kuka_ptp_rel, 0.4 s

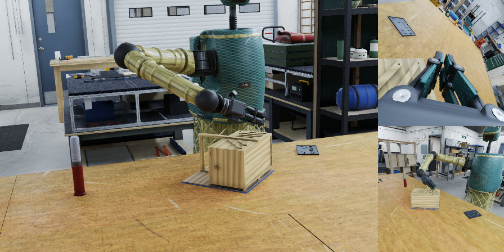R joints 109 54 54 96 -2 -47 59, 778 -171 235, 3 92 -38, 92 12 37, 6. Torso joints 611. Base. Camera 2424 -895 626, -94 25 -22, 26 96 -5

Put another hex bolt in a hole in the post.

PTP_REL {A1 -3.11, A2 -0.27, A3 0.52, A4 -6.43, A5 8.79, A6 -6.85, A7 6.28}
GRIP(0.0)
